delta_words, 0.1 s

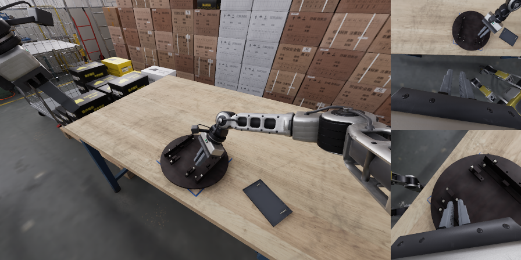R 11 494 393, -46 88 -14, -30 -1 95, 11. L -278 173 297, 22 94 25, 73 0 -68, 17. Base. Head -13 40. Camera 569, 0 64 77, 100 0 0

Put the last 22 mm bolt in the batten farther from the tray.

R right 10 up 14 near 5 tipnear 3 cw 5 tipright 1 L right 0 tipaway 0 B500500500
